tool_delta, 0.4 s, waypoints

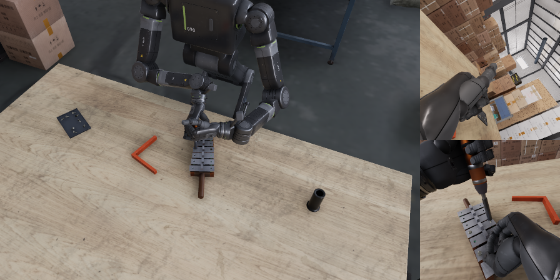R -11 1035 869, 46 74 -49, -72 -1 -69, 0, tips 18 39 105, 19 50 107, 7 45 64, -10 42 58, -22 41 52. L -90 854 814, -78 -23 59, 61 -4 79, 0, tips 66 -94 79, 22 -35 68, 5 -30 62, -11 -30 62, -30 -50 74. Base. Camera 1083, 1 77 64, 100 -1 0

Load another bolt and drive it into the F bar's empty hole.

R498500503500500500500t500503499i500498499m500500500r500500500l501499501 L498499499500501498500t497499500i500499497m500498497r500498497l500500500 B500500500
